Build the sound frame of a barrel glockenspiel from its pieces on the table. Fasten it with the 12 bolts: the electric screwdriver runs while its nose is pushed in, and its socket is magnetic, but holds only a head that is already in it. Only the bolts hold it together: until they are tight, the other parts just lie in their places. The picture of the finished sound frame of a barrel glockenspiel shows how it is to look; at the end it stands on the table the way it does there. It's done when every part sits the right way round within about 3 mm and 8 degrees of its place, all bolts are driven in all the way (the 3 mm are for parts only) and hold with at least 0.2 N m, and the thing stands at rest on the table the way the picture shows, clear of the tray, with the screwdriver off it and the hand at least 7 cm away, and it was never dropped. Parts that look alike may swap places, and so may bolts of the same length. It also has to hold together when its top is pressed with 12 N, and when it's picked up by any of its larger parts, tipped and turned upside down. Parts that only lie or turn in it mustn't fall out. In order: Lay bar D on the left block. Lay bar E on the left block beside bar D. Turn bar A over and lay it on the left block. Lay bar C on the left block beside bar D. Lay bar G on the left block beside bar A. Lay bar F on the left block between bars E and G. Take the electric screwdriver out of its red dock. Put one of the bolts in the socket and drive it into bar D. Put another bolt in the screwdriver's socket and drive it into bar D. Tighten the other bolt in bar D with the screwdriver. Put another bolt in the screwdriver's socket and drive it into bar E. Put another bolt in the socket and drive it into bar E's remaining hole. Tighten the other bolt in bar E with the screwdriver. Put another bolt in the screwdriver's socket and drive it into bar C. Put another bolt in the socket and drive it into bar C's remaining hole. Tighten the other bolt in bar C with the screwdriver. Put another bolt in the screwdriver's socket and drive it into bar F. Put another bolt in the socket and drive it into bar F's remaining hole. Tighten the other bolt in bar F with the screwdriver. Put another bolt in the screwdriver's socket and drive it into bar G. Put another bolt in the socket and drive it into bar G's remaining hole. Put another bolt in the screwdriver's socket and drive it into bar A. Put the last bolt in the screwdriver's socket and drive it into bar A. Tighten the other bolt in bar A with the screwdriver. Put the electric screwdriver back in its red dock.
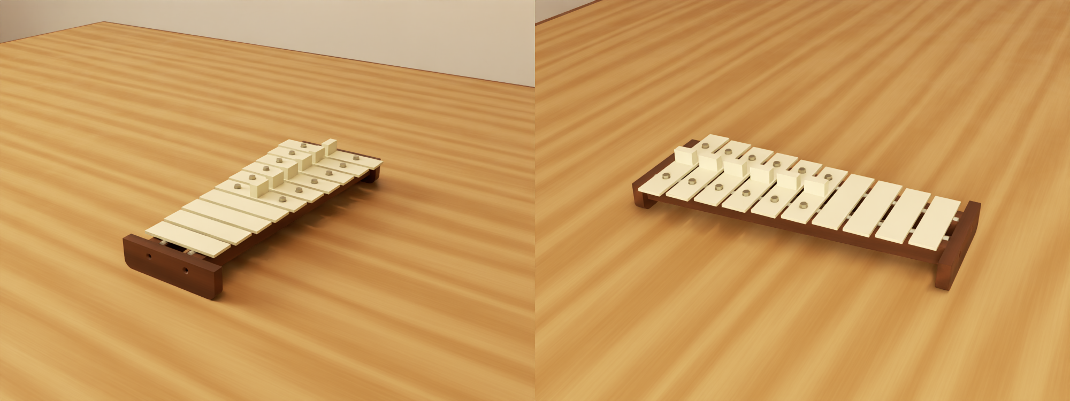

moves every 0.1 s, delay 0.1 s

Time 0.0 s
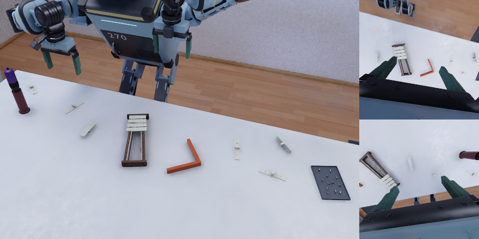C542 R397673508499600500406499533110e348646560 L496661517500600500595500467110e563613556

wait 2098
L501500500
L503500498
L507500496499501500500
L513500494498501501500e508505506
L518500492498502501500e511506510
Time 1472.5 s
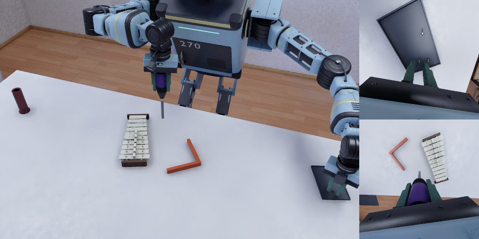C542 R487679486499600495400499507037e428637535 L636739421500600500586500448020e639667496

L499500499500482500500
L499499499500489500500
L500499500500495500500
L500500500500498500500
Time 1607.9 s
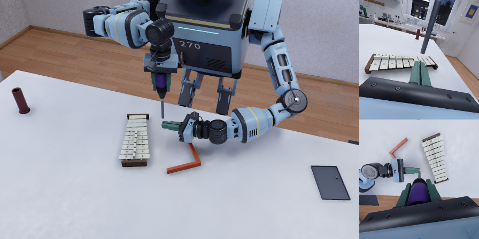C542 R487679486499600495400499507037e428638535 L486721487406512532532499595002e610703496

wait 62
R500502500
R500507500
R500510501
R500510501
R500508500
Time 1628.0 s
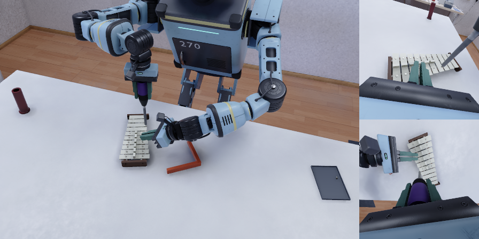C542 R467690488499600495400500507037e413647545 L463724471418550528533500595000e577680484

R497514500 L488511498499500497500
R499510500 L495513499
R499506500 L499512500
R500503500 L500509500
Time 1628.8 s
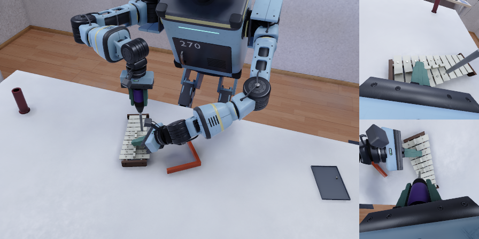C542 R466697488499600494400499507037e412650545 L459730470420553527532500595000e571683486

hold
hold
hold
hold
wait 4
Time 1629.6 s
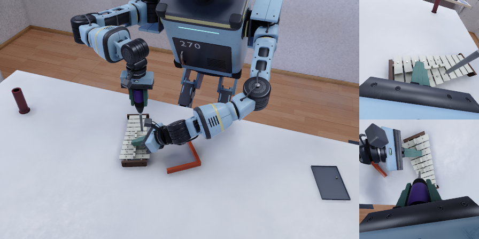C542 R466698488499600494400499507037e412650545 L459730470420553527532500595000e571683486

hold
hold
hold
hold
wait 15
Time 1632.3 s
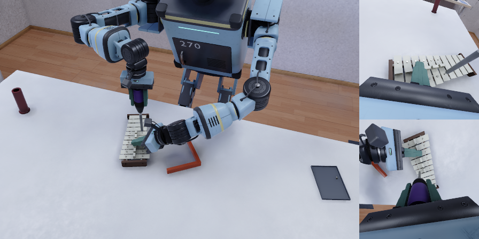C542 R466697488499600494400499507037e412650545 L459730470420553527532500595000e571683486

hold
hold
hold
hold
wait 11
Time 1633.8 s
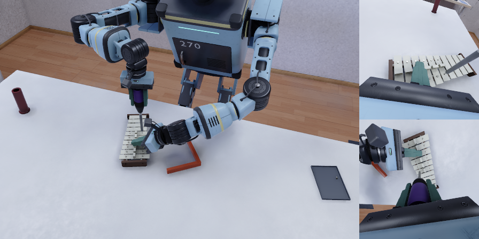C542 R466697488499600494400499507037e412650545 L459730470420553527532500595000e571683486

hold
hold
hold
hold
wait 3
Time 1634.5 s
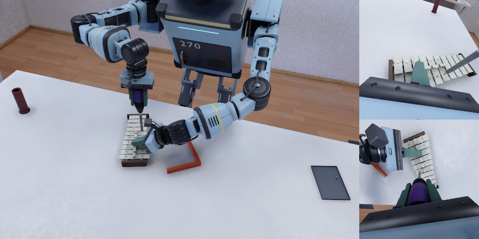C542 R466697488499600494400499507037e412650545 L459730470420553527532500595000e571683486

hold
hold
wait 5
R500500500
R500502500
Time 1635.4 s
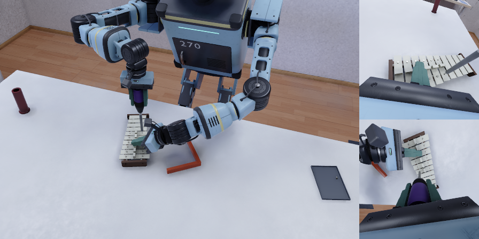C542 R466698488499600494400499507037e412650545 L459730470420553527532500595000e571683486

R499503500
hold
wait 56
R500500500
R500501500
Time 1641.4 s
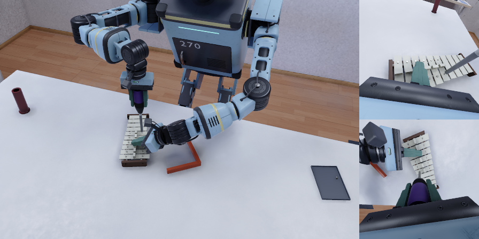C542 R466698488499600494400499507037e411651546 L459730470420553527532500595000e571683486

R500502500
R500502500
R500502500
hold
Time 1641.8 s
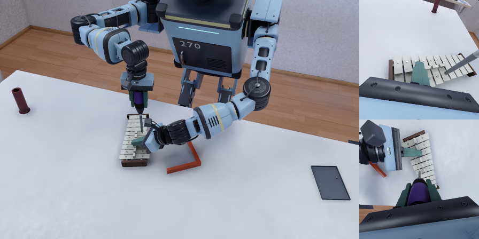C542 R466700489499600494400499507037e411651546 L459730470420553527532500595000e571683486

hold
hold
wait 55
R500500499e500496500
R500501499
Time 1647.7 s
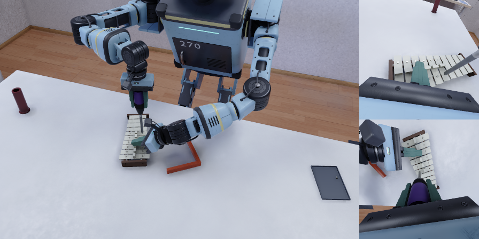C542 R466700489499600494400499507037e411651546 L459730470420553527532500595000e571683485

R500501500
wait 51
R500502499
R500503500
R500505500
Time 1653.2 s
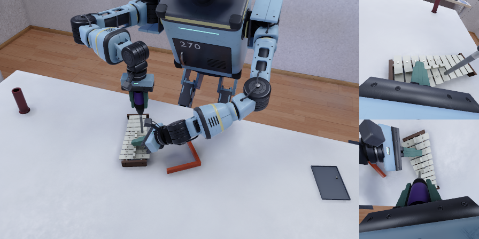C542 R466700489499600494400499507037e411651546 L459730470420553527532500595000e571683485

R499506500
R499506499
hold
hold
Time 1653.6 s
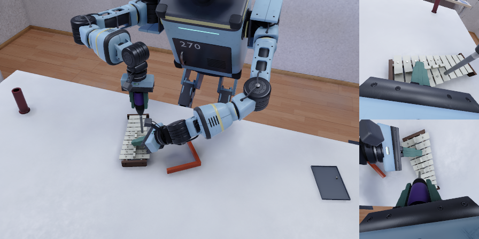C542 R466701489499600494400500507037e411651546 L459730470420553527532500595000e571683485

hold
hold
hold
hold
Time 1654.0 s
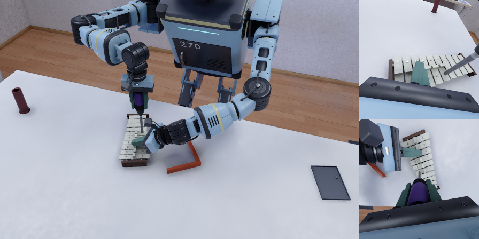C542 R466701489499600494400499507037e411651546 L459730470420553527532500595000e571683485

hold
hold
hold
hold
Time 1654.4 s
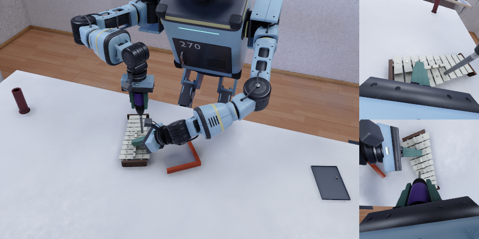C542 R466701489499600494400499507037e411651546 L459730470420553527532500595000e571683485

hold
hold
hold
hold
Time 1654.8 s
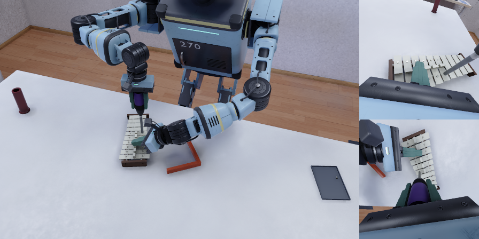C542 R466701489499600494400499507037e411651546 L459730470420553527532500595000e571683485

hold
hold
hold
hold
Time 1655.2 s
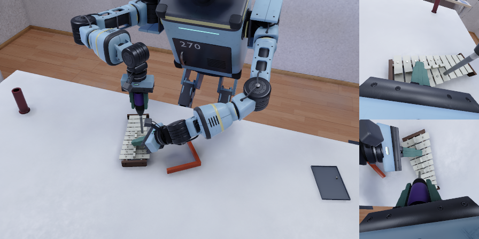C542 R466701489499600494400499507037e411651546 L459730470420553527532500595000e571683485

hold
hold
hold
hold
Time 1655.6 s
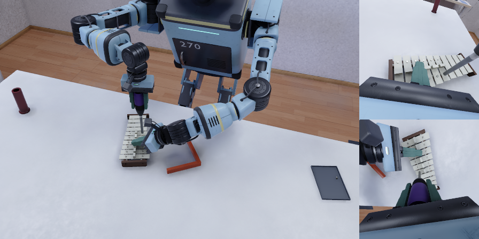C542 R466701489499600494400499507037e411651546 L459730470420553527532500595000e571683485

hold
hold
hold
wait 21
R500500500
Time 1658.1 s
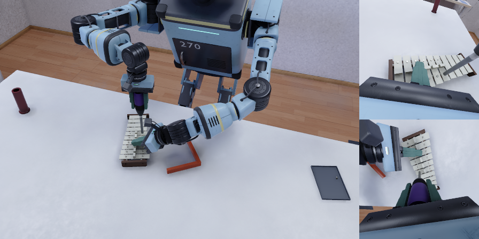C542 R466701489499600494400499507037e411651546 L459730470420553527532500595000e571683485

R499495500
R500490500
R502482499
R509479498
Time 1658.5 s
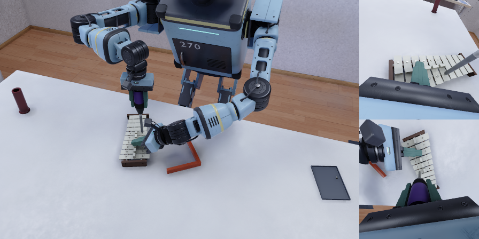C542 R466697489499600494400500507037e412649545 L459730470420553527532500595000e571683485

R519478497
R528476496 L501504501
R532473495 L501498501
R531474496 L503490500500499498514
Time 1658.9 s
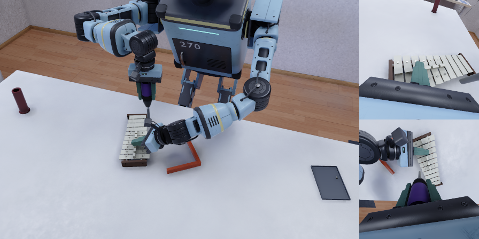C542 R477687487499600495400499507037e419644539 L459730471420554527532500595000e572683485

R527477496 L507480499500499498511
R521483498 L518481497501498496500
R514489499 L535491494504496493500e530478490
R508493499 L547499491505495491500
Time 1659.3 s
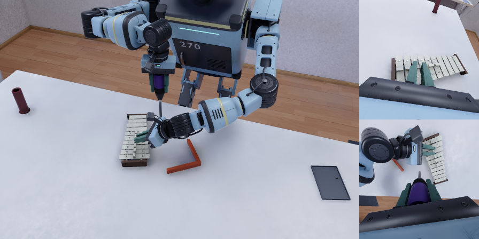C542 R486679486499600494400499507037e427639535 L467723469423558526528495596011e580674481

R504496499 L551503490505495490500
L552504491505494490500
L552504491505494490500e537481499
L552504491504494490500
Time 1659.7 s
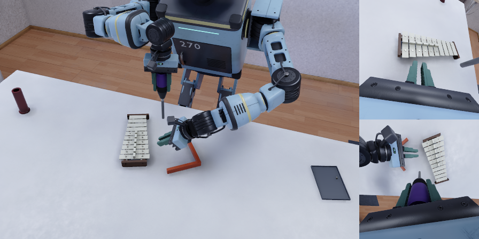C542 R487679486499600494400500507037e428639535 L490725465430567523518485597011e598667480

L551503490504493490500
R500500501501500500500 L552503490504493490500
L552502490504493490500
L551503491504493490500e530485507
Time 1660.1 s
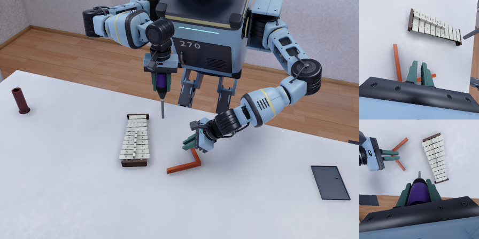C542 R487679486499600495400500507037e428639535 L513726461438576520504477597011e613661482

L552502490503492490500
L551502490503492490500
L552502490503492490500
L552503491503492490500
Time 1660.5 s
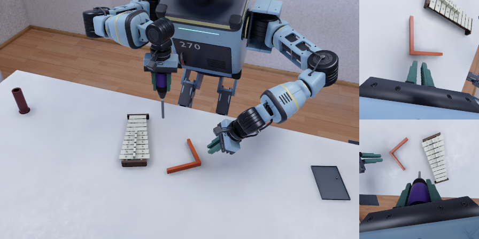C542 R487679486499600495400500507037e428639535 L536727457447583517488473596011e626655487

L552504491502492490500e524491513
R500499500 L552503491502492490500
L553503490502492491500
L552504490502491491500
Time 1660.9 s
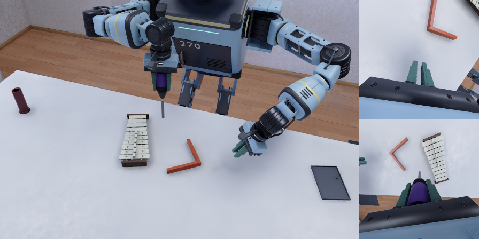C542 R487679486499600495400500507037e428639535 L559728453458589514472472592011e637653494

L552503490501491491500e519495514
L551502490501491491500
L551502490501491491500
L552503491501491490500
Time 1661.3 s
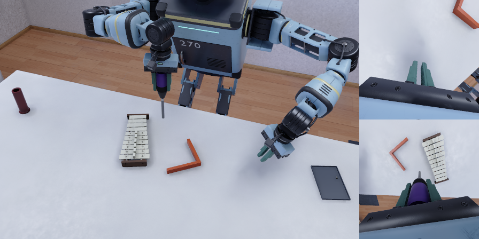C542 R487679486499600495400500507037e428638535 L582729449468594511456475586011e645652500

L553502490500490491500
L552502490499490491500e513498513
L552502490499490491500
L551502489499491492500
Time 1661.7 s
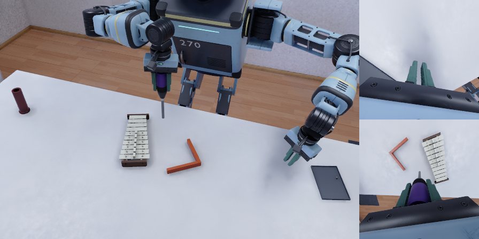C542 R487678486499600495400499507037e428638535 L606730445480598506440483578011e651651506

L553503491500491492500
L553501490499490492500
L552501491498490491500
L550502491498490491500
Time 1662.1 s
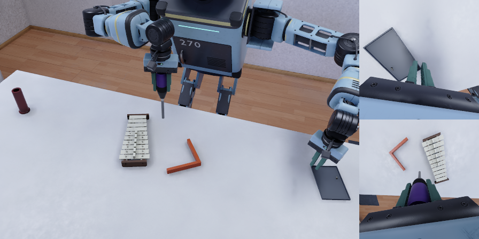C542 R487679486499600495400500507037e428638535 L629731441491600503428492569011e655653510

L545503492498491493500
L535507493498494495500
L522513495499496496500
L510515498499498498500
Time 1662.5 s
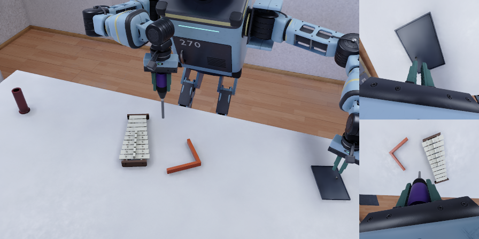C542 R487679486499600495400499507037e428638535 L645734439499600500421499561011e655654511

L503514500
L501510500
hold
hold
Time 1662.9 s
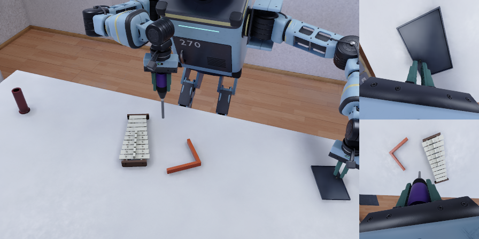C542 R487679486499600495400499507037e428638535 L646738438500600500420500561011e655656510

hold
L500500501
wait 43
L499500498
L496501496
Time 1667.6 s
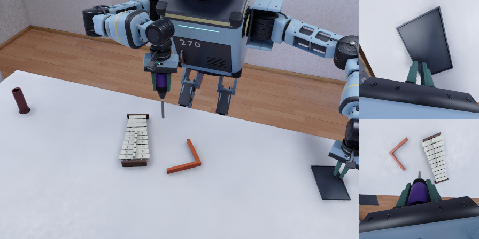C542 R487679486499600495400499507037e428638535 L646738439500600500420500561011e655656510

L495503494
L495505493
L496506495
L498506498
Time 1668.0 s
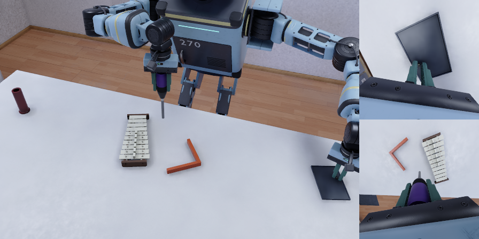C542 R487679486499600495400499507037e428638535 L644740436500600500420500561011e652656507

L500504500
hold
L500500500
L500500500500500500489
